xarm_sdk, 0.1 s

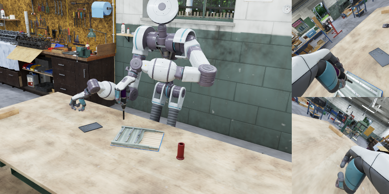R 663 -378 835, 3 -10 -99, 25 -96 10, 7, tips 24 39 134, 26 78 136, 9 54 93. L 678 82 1019, -4 4 -100, -98 21 5, 24, tips 20 -31 152, 34 -74 155, 8 -75 154. Base. Camera 1921 1082 1608, -79 -52 -33, -56 83 3
right.set_servo_cartesian([662.7, -377.5, 834.7, 174.3, -0.3, 14.3])
right.set_gripper_position(51)
right.move_thumb(24.2, 38.7, 133.5)
right.move_index(26.3, 78.0, 135.8)
right.move_middle(8.6, 54.4, 92.9)
left.set_servo_cartesian([678.3, 81.7, 1019.3, 177.1, 1.6, -102.1])
left.set_gripper_position(168)
left.move_thumb(20.4, -30.9, 152.4)
left.move_index(33.5, -74.5, 155.0)
left.move_middle(8.2, -75.4, 154.4)
base.move(0.0, 0.0, 0.0)

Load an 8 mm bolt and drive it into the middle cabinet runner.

right.set_servo_cartesian([662.4, -376.9, 835.3, 174.1, -0.3, 14.3])
right.set_gripper_position(52)
right.move_thumb(24.3, 38.4, 133.5)
right.move_index(26.3, 78.1, 135.7)
right.move_middle(8.6, 54.2, 93.1)
left.set_servo_cartesian([678.0, 82.5, 1020.7, 177.1, 1.6, -102.1])
left.set_gripper_position(60)
left.move_thumb(23.3, -64.0, 141.4)
left.move_index(30.2, -52.5, 146.5)
left.move_middle(7.4, -56.1, 144.8)
base.move(0.0, -3.5, 0.0)
